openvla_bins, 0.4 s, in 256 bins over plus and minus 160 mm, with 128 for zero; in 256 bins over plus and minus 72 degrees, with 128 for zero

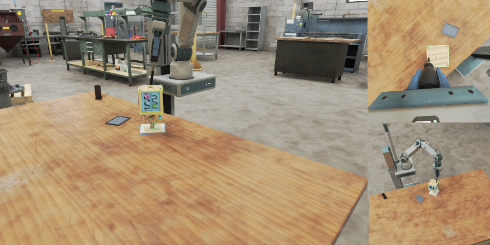R -116 -286 1097, -17 93 33, -11 -35 93, 37. Base. Camera 1231, 0 -94 -35

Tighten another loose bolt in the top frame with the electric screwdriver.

136 132 131 130 133 114 63 128 128 128
